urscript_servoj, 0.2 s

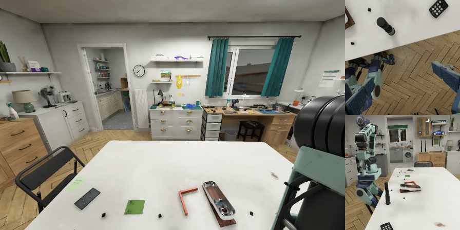R joints 27 17 -58 102 16 70 -89, 141 -419 309, 0 0 -100, 0 -100 0, 138. Torso joints 327. Base. Head 1 20. Camera 13 137 744, 94 1 -34, 1 -100 0
servoj([0.4641, 0.3009, -1.0201, 1.7788, 0.2737, 1.2137, -1.5611])
rq_move(0)
set_torso([0.327])
set_base([0.000, 0.000, 0.0000])
set_head([0.0149, 0.3491])

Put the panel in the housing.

servoj([0.4618, 0.3006, -1.0207, 1.7792, 0.2714, 1.2128, -1.5584])
set_base([-0.003, -0.032, 0.0009])
set_head([0.0149, 0.3509])
